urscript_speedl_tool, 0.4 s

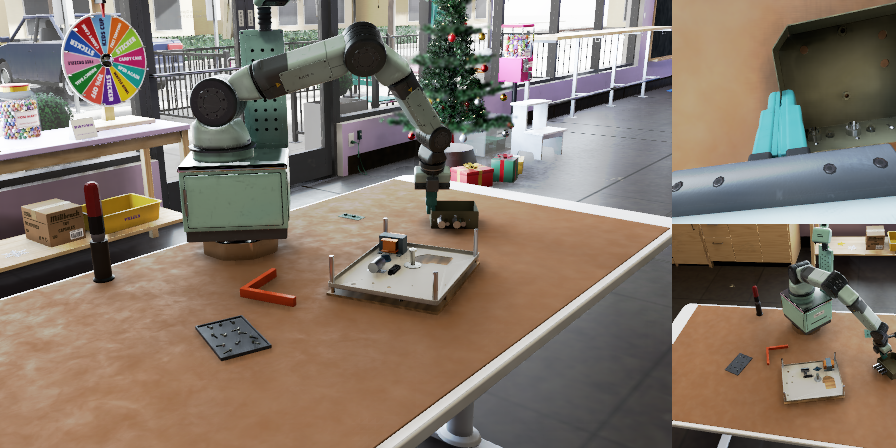R 254 526 1813, 2 97 26, 100 0 -8, 0. Camera 572, -1 30 95, 100 2 0

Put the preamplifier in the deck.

speedl(in_tool([-0.048, 0.002, -0.086, 0.03, -0.09, -0.44]), a=5)
rq_move(255)
